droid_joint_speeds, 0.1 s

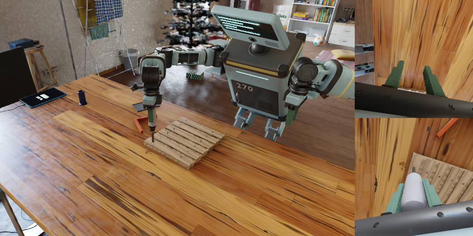R joints 129 34 -90 70 -86 95 97, 633 -262 172, 1 -1 -100, -88 -47 -1, 37. L joints 142 58 -84 115 -70 106 -32, 431 279 267, -1 0 -100, 100 -4 -1, 41. Torso joints 337. Base. Camera 1400 458 818, -68 -51 -53, -60 80 1

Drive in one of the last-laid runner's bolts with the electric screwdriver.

[0.00, 0.01, 0.00, 0.00, 0.00, 0.00, -0.01, 0.75, 0.00, -0.01, 0.00, 0.00, 0.00, 0.00, 0.01, 0.62, 0.000, 0.000, 0.000, 0.00]
